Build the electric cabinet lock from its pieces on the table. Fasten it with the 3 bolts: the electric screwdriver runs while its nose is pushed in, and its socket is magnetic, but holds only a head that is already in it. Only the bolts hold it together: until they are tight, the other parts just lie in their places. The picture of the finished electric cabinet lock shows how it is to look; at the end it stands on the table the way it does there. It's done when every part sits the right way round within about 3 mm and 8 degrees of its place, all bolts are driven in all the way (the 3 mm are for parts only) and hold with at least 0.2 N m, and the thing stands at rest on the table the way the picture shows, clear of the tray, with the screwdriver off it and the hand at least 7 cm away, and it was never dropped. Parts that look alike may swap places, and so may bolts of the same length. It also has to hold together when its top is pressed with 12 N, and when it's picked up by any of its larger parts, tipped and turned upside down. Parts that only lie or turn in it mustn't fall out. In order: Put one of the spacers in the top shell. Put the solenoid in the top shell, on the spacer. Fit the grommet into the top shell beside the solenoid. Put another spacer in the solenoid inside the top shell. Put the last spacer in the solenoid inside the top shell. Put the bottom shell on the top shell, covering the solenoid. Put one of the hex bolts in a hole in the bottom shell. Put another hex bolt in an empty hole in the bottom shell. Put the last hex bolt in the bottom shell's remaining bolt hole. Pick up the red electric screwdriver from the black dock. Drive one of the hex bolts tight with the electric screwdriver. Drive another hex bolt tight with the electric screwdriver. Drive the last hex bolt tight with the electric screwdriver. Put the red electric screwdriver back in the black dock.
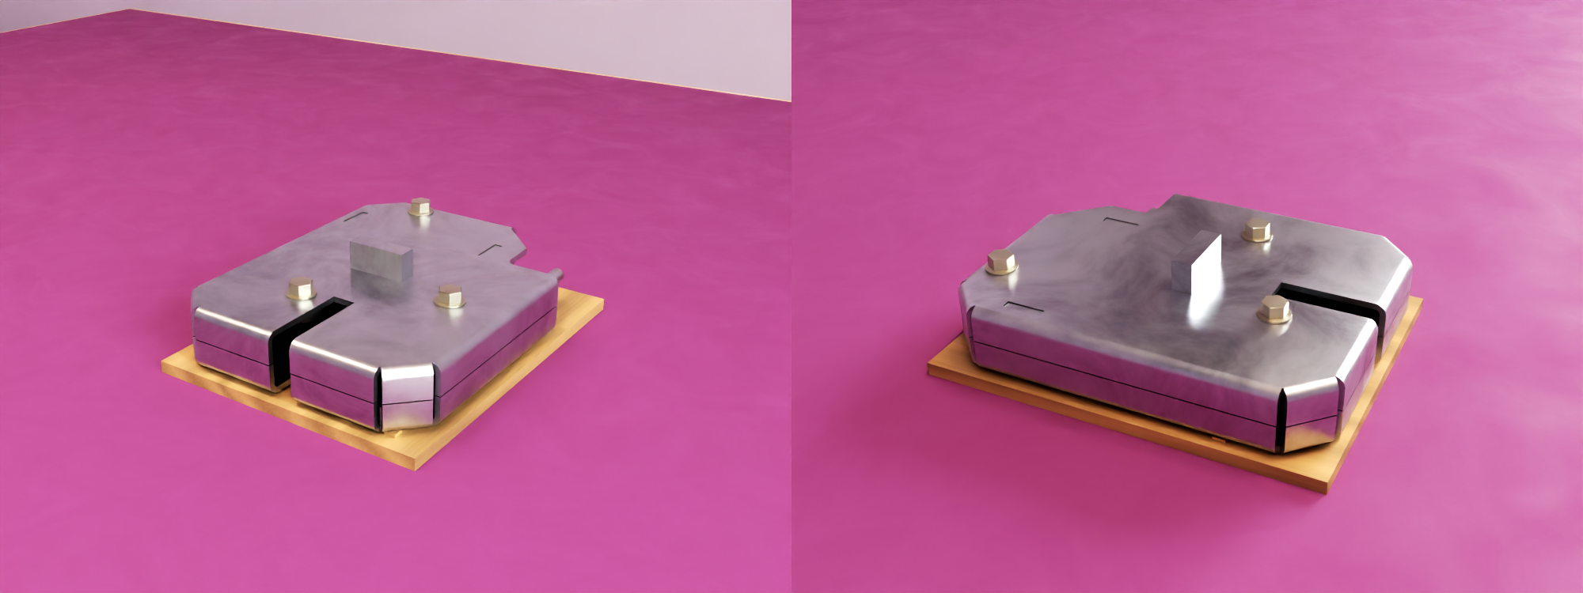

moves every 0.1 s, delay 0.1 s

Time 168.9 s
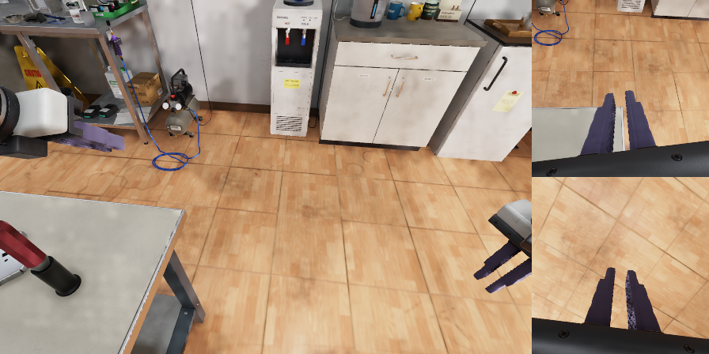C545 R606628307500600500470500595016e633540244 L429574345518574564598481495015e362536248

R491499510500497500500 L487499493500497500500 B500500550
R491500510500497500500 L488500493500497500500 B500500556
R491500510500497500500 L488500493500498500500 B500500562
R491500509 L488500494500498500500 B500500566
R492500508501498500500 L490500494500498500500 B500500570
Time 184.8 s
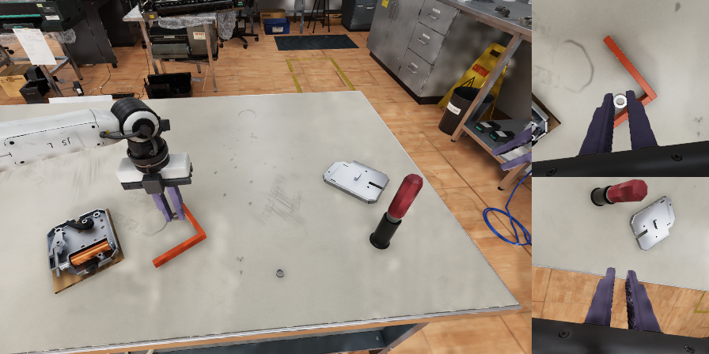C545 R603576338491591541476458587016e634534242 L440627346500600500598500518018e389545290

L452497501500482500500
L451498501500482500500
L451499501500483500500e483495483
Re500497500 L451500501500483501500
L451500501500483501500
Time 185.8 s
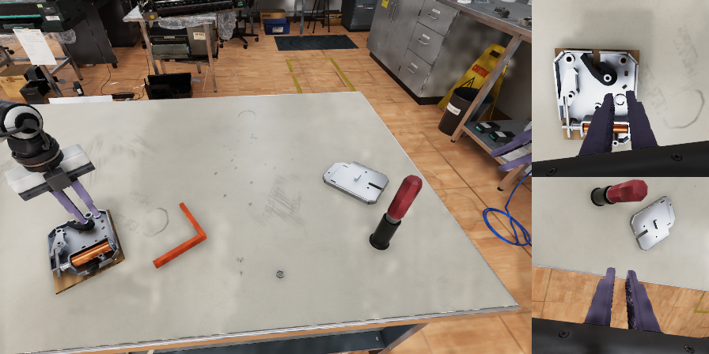C545 R603576338491591541476458587016e634534242 L391629347500600499570500571018e376544276

L490510500501497501500
L496508501
L499505500500500500500
L500503500
hold
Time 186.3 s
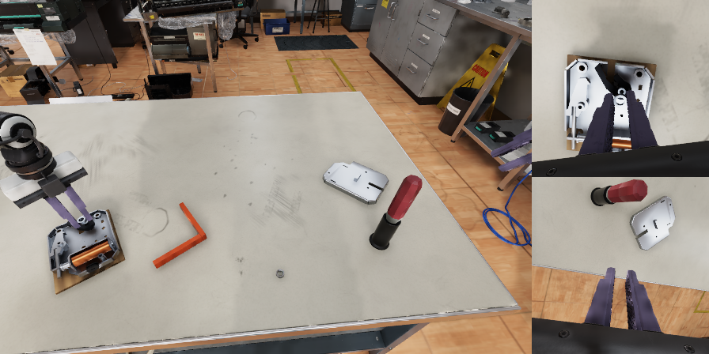C545 R603576338491591541476458587016e634534242 L386633347499600500566500575018e375546275

hold
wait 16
L500501501
L500501502
L499502503
L499503503500500499500
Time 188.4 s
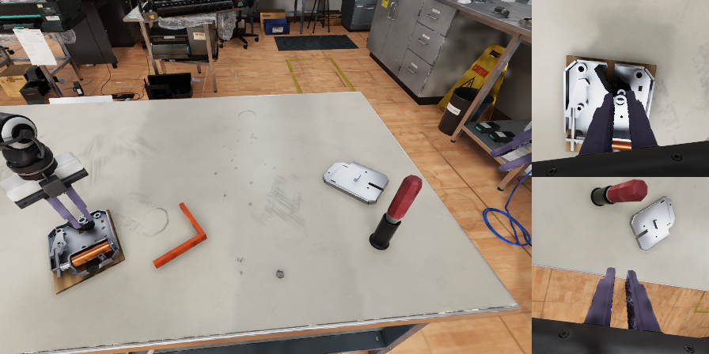C545 R603576338491591541476458587016e634534242 L386634347500600500566500575018e376546276

L499503503
L499502502
L499502501
L499503501
hold
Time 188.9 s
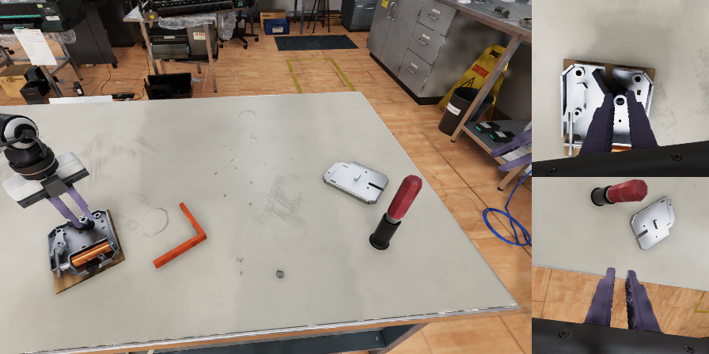C545 R603576338491591541476458587016e634534242 L385635349500600500566500575018e377547277

L499501500
hold
L500501499
L501501499
L502501499
L502501500
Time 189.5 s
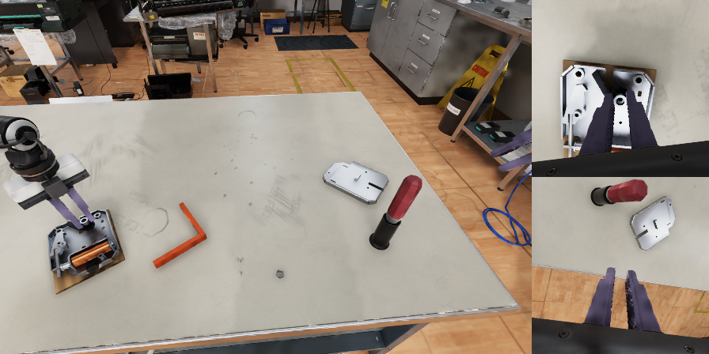C545 R603576338491591541476458587016e634534242 L385636349500600500566500575018e377548277

L501501501
L501502502
L500502502
L500502501
L500503500
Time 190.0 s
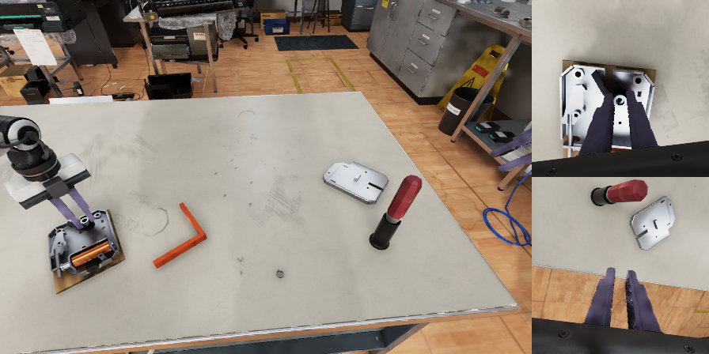C545 R603576338491591541476458587016e634534242 L385636349500600499566500575018e377548278

L500504500
L501504500
L501503500
L501503500
hold
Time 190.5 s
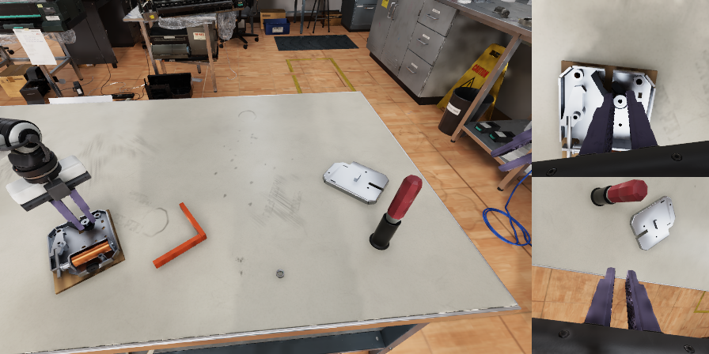C545 R603576338491591541476458587016e634534242 L385638349500600500566500575018e377548278

L501502500
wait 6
L501501500500500500515
L501501500500500500508
hold
hold
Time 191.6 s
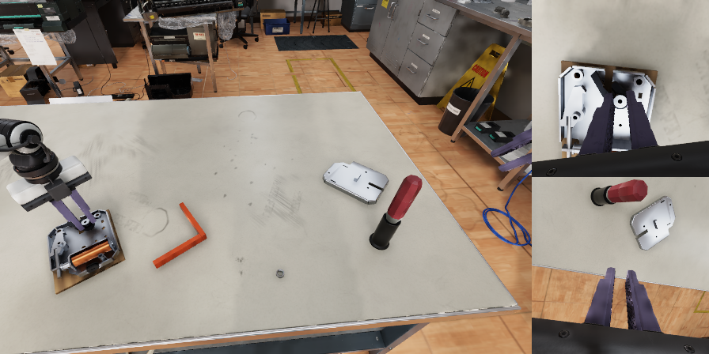C545 R603576338491591541476458587016e634534242 L385638349500600500566500575018e377548278

hold
hold
L499500500
L499499500
L499497500
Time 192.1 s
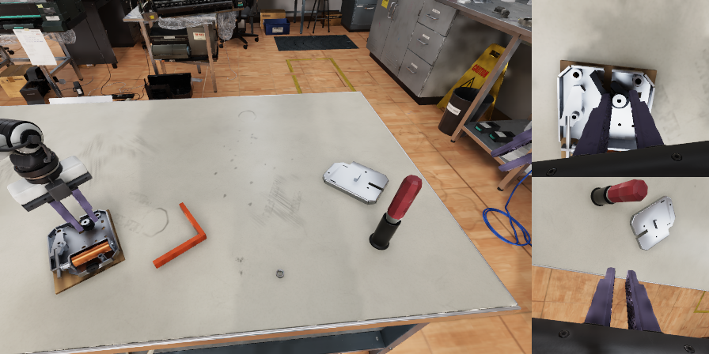C545 R603576338491591541476458587016e634534242 L386638349500600500566500575026e377548278

L500491500
L500485500
L500482500
L500481500
L500484499
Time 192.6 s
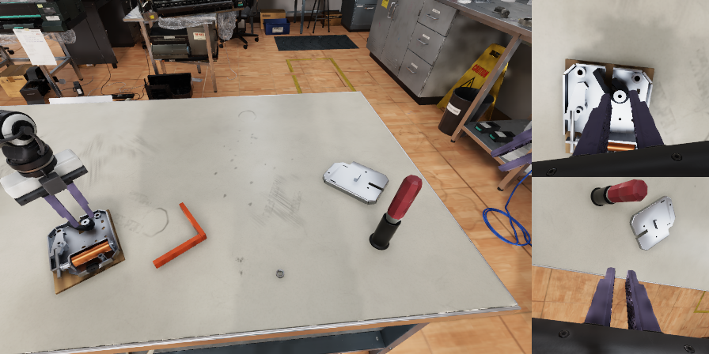C545 R603576338491591541476458587016e634534242 L385631349500600500566500575026e376545276

L500488500
L500494500
hold
hold
hold
hold
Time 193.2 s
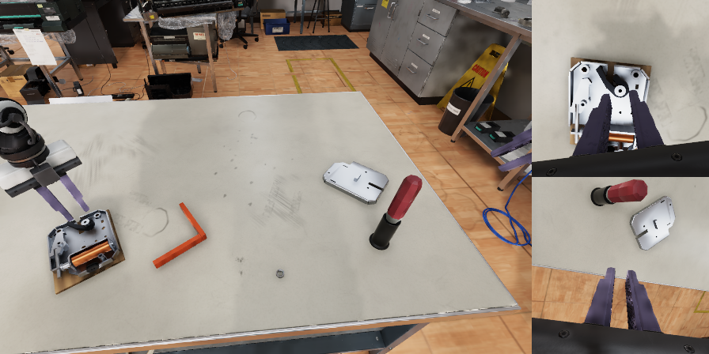C545 R603576338491591541476458587016e634534242 L385627349500600500566500575026e376544276

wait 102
R500500500500500500505
R497501499499500500500 L501497500
R492503498498499500511 L502493500501500499500
R484507497497497501500 L504487500503500499500
R477509495495496501508 L507481499504500499500
R468509492493495501500 L510473499506500498500
R459508490492493502505 L512466499507500497500
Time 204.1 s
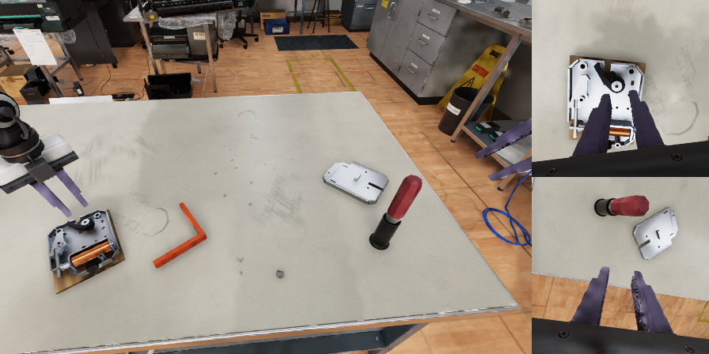C545 R594580336488593535472463589032e632534247 L388620348502600505566495575026e372541271

R454507489491492502500 L514462499508500497500
R453507489490492503504 L515459499509500497500
R454510489491492503500e488496526 L515457499510500497500
R456513490491493503504 L516457499510500496500
R459520490492493503500 L517459499510500496500
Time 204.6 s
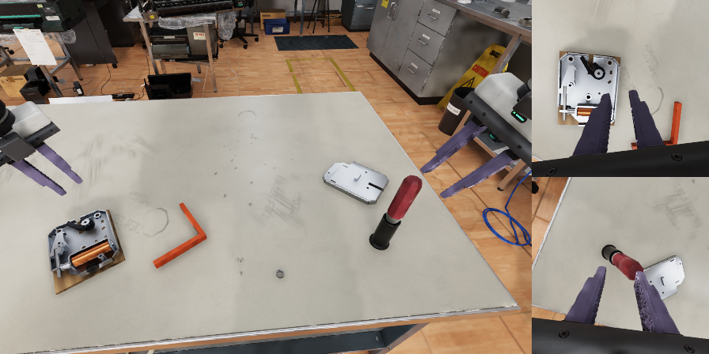C545 R571584331481596518461476589041e628533259 L395600348506598521565480573026e367538262

R462528491492493503500 L516463499509500497500
R464531492493494503500 L514467500508500497500
R465533492494494503500e486510519 L511474500506500497500
R463533491493494504500 L508482500504500498500
R462532491493494504500 L505488500503500499500
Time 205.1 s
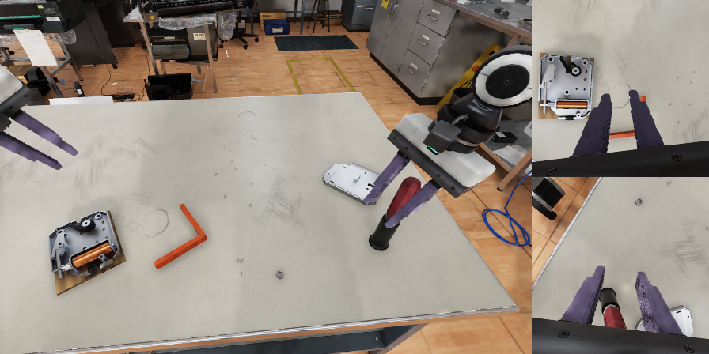C545 R548603326474596499450487586045e617540275 L404581347512592538563463568026e365535255

R461530491493494504500 L503494500502501499500
R459526490493493504500e476514523
R459525490493493504500 L500500500500500500500e500503501
R459525492493494505500
R461527492493494505500
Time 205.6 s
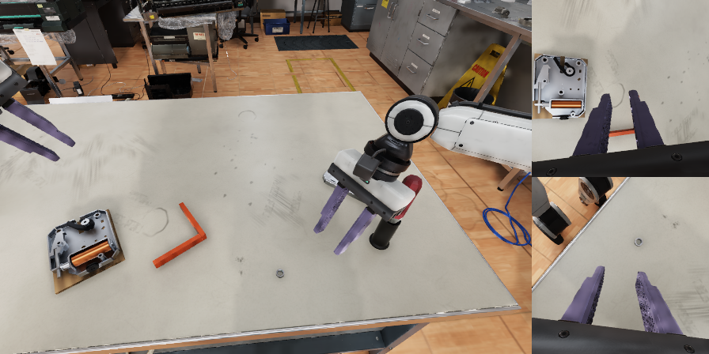C545 R528616321469593483441495581045e606545285 L405577347513591540563461567026e365535255

R464531491493494504500
R469529493495495504500
R475528494496496503500
R482523496497497502500
R488518498499498502500
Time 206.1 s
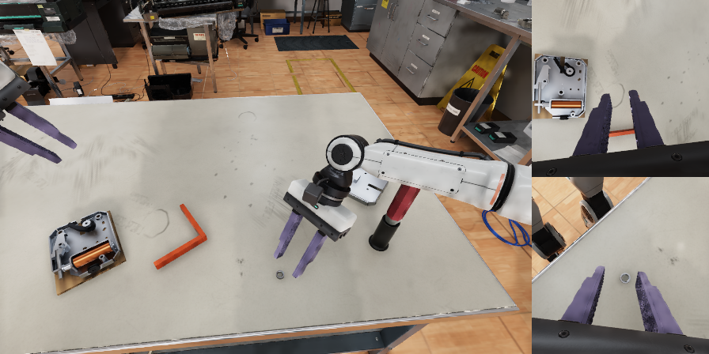C545 R509632317464588468433500574045e590558292 L405578347513591540563461567026e364535255

R494513499
R498509500500500500500
hold
R501501500
hold
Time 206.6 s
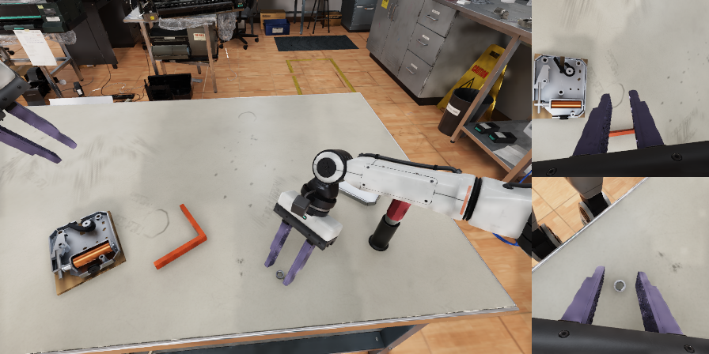C545 R505639316464587466432500573045e586563293 L405578347513591540563461567026e364535255

R500500500
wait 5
R500500500500500500485
R500502500
R501503501
R501506501
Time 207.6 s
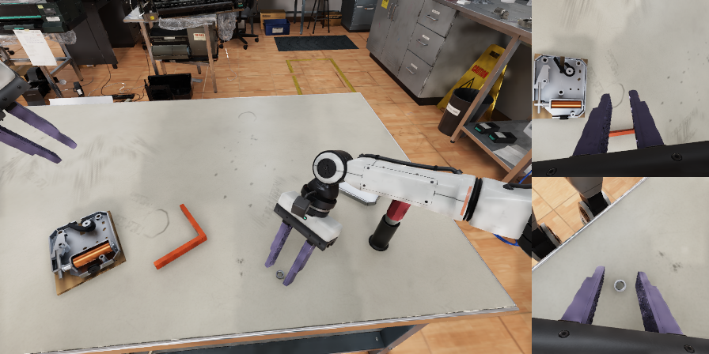C545 R506640316464587466432500573044e586563293 L405578347513591540563461567026e364535255

R500508501
R500509501
R500509502
R500507501
R500505500
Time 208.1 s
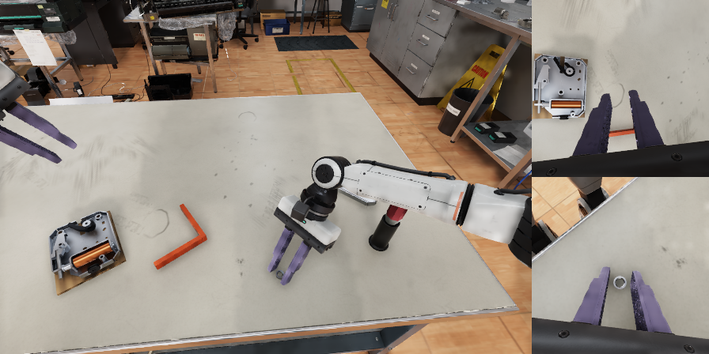C545 R506644317464587466432500573030e584565292 L405578347513591540563461567026e364535255

hold
hold
R500500500500500500470
hold
hold
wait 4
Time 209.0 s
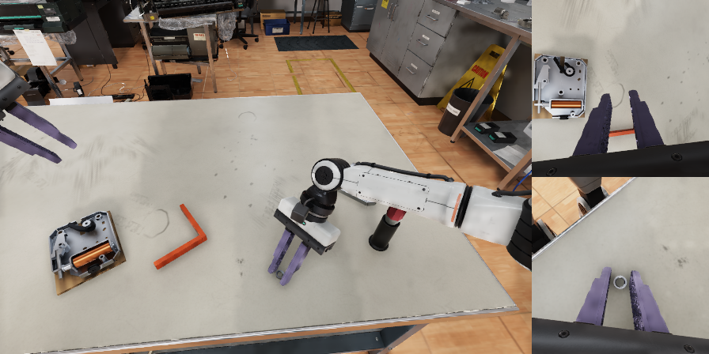C545 R506645317464587466432500573018e584566292 L405578347513591540563461567026e364535255

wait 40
R500499500
R500497500
R500493501
R500488500
R499482500500501501500
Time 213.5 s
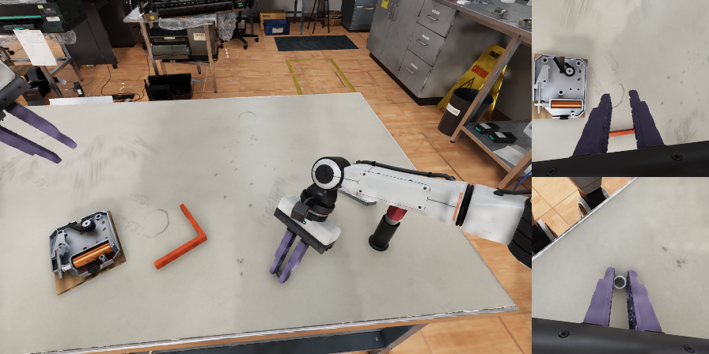C545 R506643317464587466432500573018e584565292 L405578347513591540563461567026e364535255

R498476501499503502500
R496472502498505504500 L501500500500500499500
R495470503498507506500e513489498 L504501499500501498500
R493468504497510507500 L508501499501501495500
R491467505496512509500 L512502498501502492500
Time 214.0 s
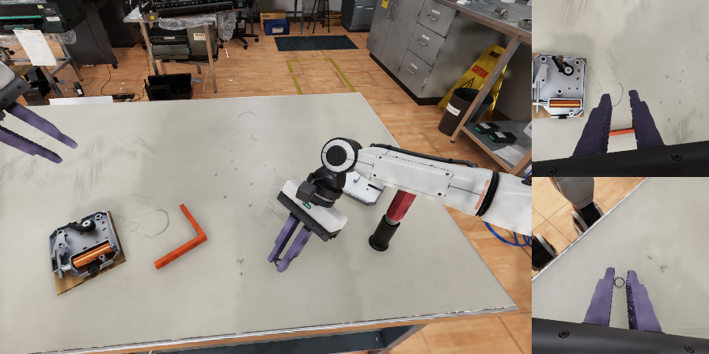C545 R504630318456584468437498578018e590560292 L406578347515590540563460567026e364536255

R489467506495513510500 L516504498501503490500
R489467507495514511500 L522504497502504487500
R490468506495513511500 L525505496502504484504
R490468505494513511500e514500492 L526505495502504483500
R490469506493513512500 L528505495502505482500
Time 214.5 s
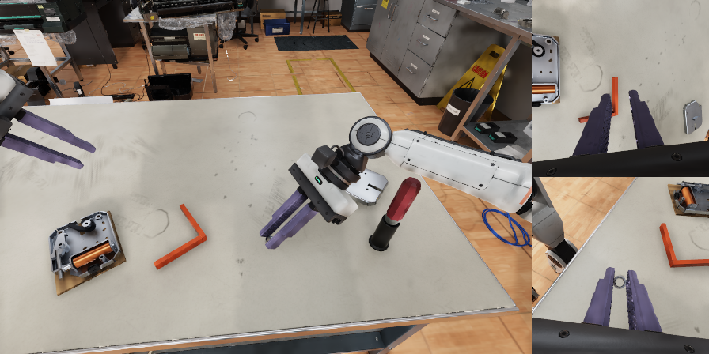C545 R499611321434571475460495591018e598559287 L416580346536584541556445562026e363537250

R490470507493512512500 L528506495502505482500
R490473507493512512500 L527506496502505482500
R491476507492512512500 L526506495502506483500
R491479506492511513500e507507491 L526506495502506483500
R491482506492510513500 L527506495501505482500
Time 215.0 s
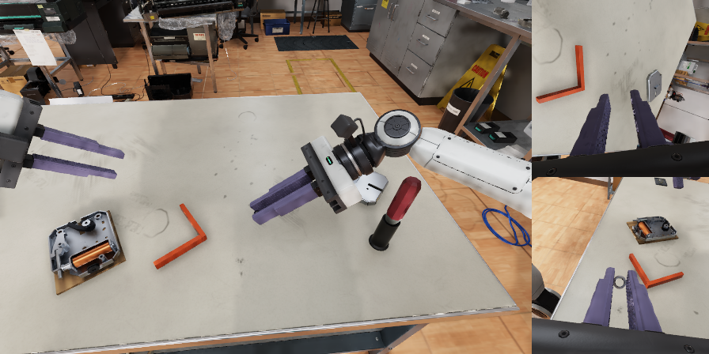C545 R493595325416551485484502599018e604561283 L431583343565565538540427555030e362539246

R491485506492510513500 L526506495501505482503
R491488507492510513500 L525506495501506483500
R491491508491509513500 L526506494501506483500
R492494507491509514500 L526507494501506483495
R492497506491508514500 L525507494501506483500
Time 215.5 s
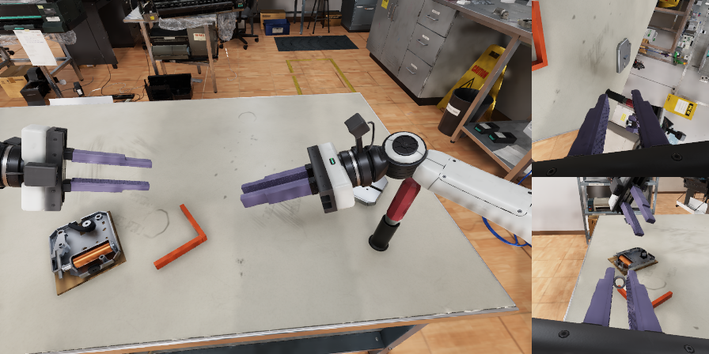C545 R488587329403525497501518598018e605572276 L447588340588536530517415550033e364546252

R492499506491507514500 L524507494501506483500
R492502507491507514500 L524508494501506483500
R493504507491507514500e484535483 L524508494501506483500
R494505506491506515500e478539480 L523507494501506483500e515525521
R494506506491505514500e475536479 L523507494500507483500
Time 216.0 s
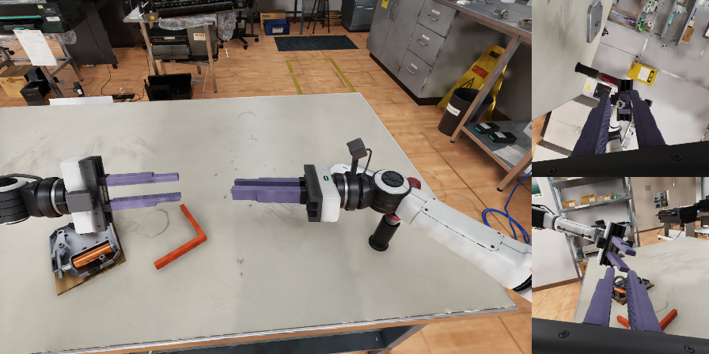C545 R484588333400498508507536593018e597589268 L460592336598504519494413548028e370558261

R494507506492505513500 L523507495500506485500
R495507505493504511500e476525483 L522506495500505488500
R497505504495503508500 L520503496501504491500
R498503502497502505500e485513490 L517501498501503493500
R498501501498501503500 L513500499500502496500
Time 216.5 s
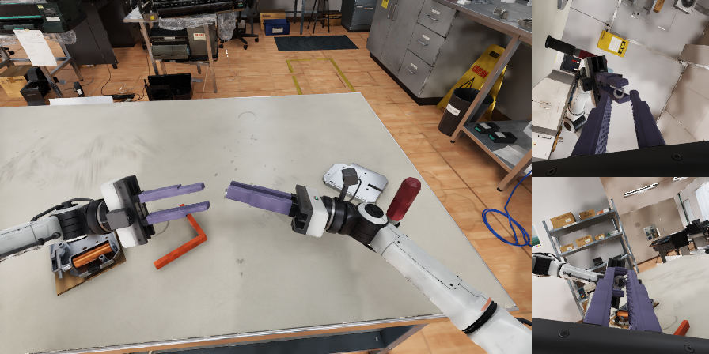C545 R481591335404479517505549587018e585601260 L472595334598480509478416549028e380571270

R499501500 L509500500
L505500500
L502500500500500500500
hold
hold
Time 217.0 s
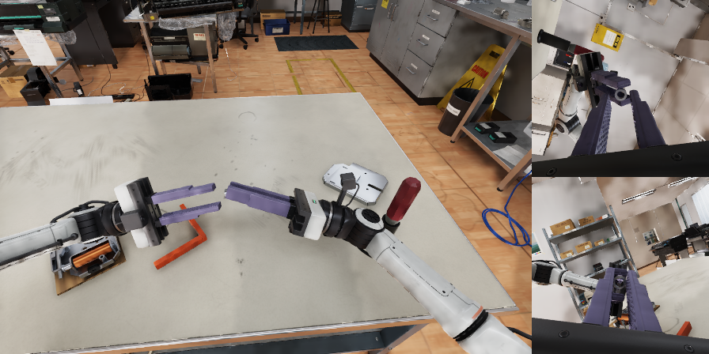C545 R481592335404478518504550586018e585602259 L475595334597478508477416550028e381572271

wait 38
L501499500
L503499500
L505498501
L508498501
L509498501
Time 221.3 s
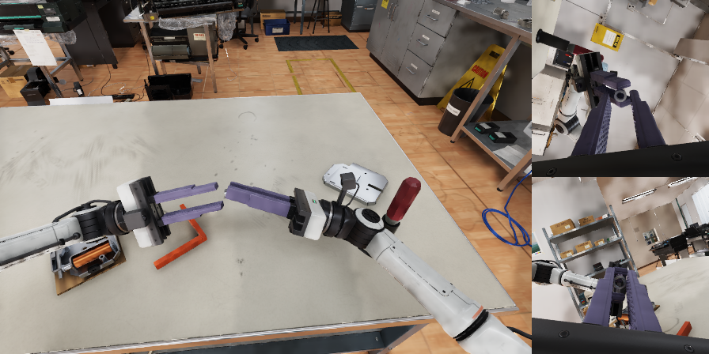C545 R481592335404478518504550586018e585602260 L477594334597478508477416550028e381572271

L509497501
L507497501
L504499501
L502500501
hold
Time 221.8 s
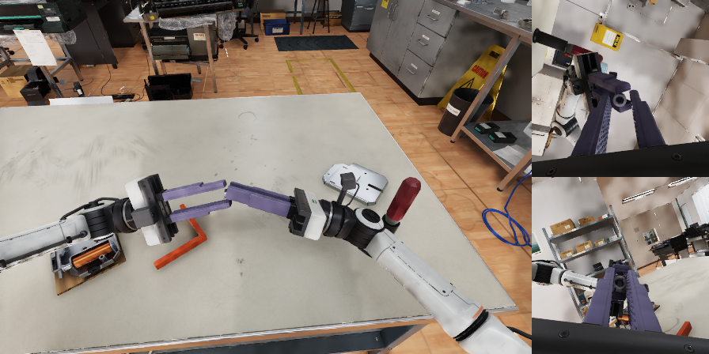C545 R481592335404478518504550586018e585602260 L481593334597478508477416550028e382572272

hold
L500500500500500500472
hold
hold
hold
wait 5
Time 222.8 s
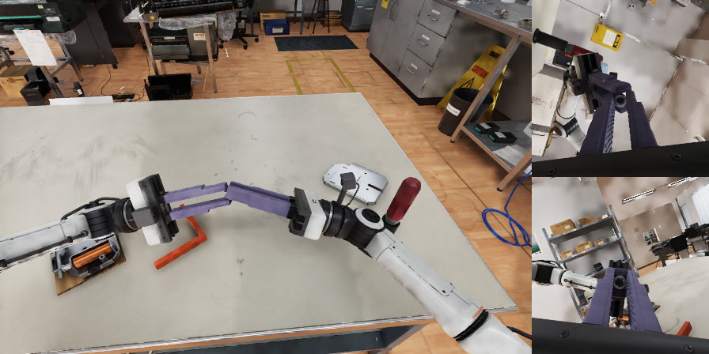C545 R481591336404478518504550586018e585602260 L481593334597478508477416550017e382572272

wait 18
R500500500500500500515
R500500500500500500512
hold
hold
hold
hold
R501500500
R503500499 L499500499
R507501499 L498501499
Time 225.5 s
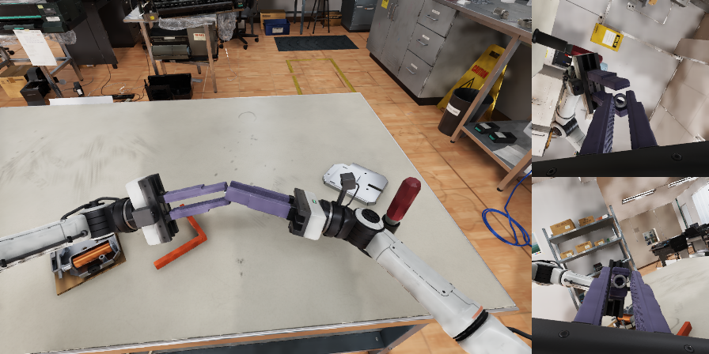C545 R481592335404478518504550586030e585602259 L481593334597478508477416549017e382572272

R512503498 L496501500500500502500
R515502497 L492502500500500504500
R517497497 L487504500499500506500
R517491497 L482506500499500509500
R515484497 L477507499499501512500
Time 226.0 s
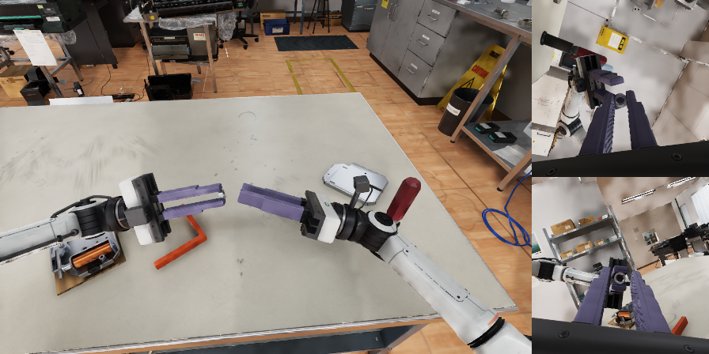C545 R489591334404478518504550586030e590601256 L476594334599485508483415550017e378568270

R514477498500501498503 L473508499499501515500
R515470500499502496500 L469509500499500517500
R518468501498502494496e533476503 L467510500499500518500
R523474501498503492500 L467511499499500518500
R528482502497505489491 L467511500498500518500
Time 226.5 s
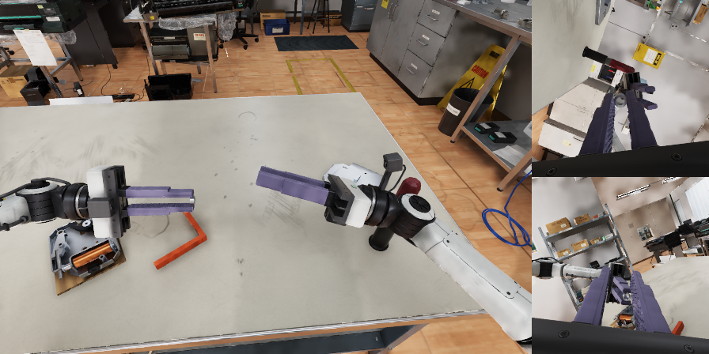C545 R497578334403484521510551585033e602594256 L462599334599512508506415551017e372558265

R533491503497506487500 L467511500498501517500
R536500503496506486500 L466511500499501518500
R538509503496506485500e531461488 L466512500499500518500
R540514503496506485497 L466512500499500518500
R541517503496506485507 L465512500498500518500
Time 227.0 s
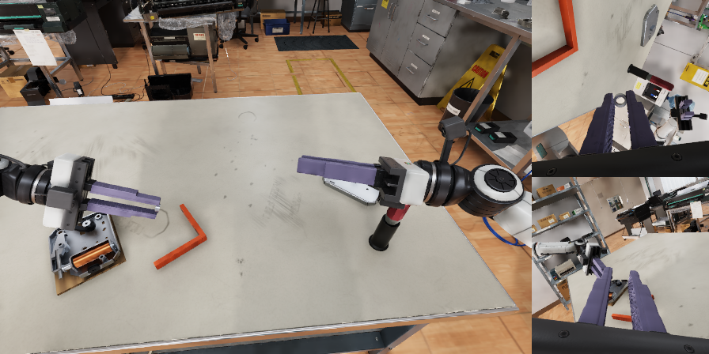C545 R518576335407514533535551578021e624570250 L441606334587548507537424554017e367547260

R541516502495506484500 L464512500498500518500
R541512502495506484500 L463513500499500518500
R541508503496507484497 L463513500499501518500
R540504503496507484500 L465513500498501518500
R541500503495506484507 L465513500498500518500
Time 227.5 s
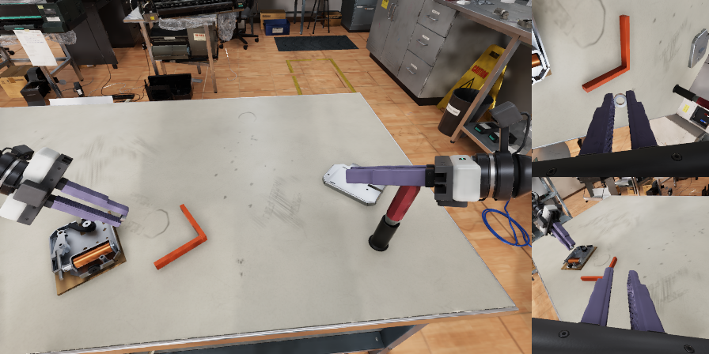C545 R539583336418540541557545569021e631557243 L422612334568573506559441555017e366544259

R543498503495506484500 L464514499499500518500
R543496503496507484500 L464514499499500518500
R543496502496507484500 L464514499499500518500e501494503
R543497502495507484500 L463514499498501518500
R542497501495506484500 L463515500498501518500
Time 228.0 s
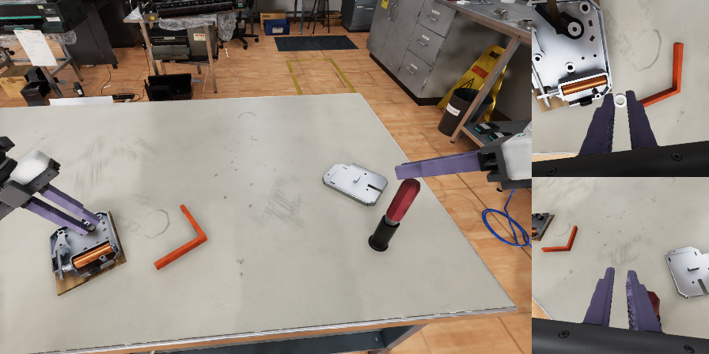C545 R563582337441566546577529557018e634547239 L402621334540592503575465556017e366543259

R542497501495506484500 L464515500499500518500
R543496501496507484500 L466514500499500517500
R542496501496507484500 L470514499499500514500
R540496501496506485500 L476515499499500511500
R536497501496505486500 L482515500500500509500
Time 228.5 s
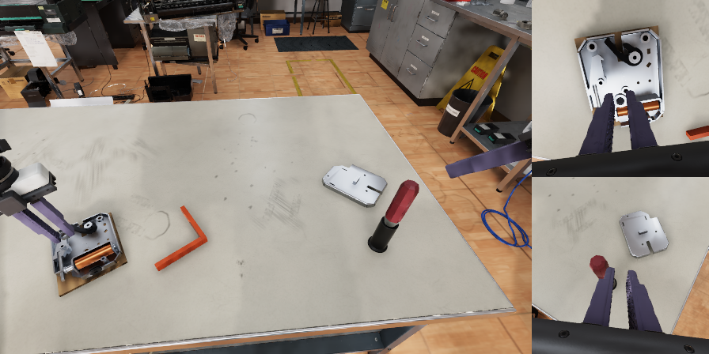C545 R589581338472585545590506543018e634545241 L382630334508600500582494556017e367544262

R530497500496505489500 L489513501500500506500
R523498500497504492500 L495510500
R516499500499502494500 L498508500
R509499500499501496500 L500505500
hold
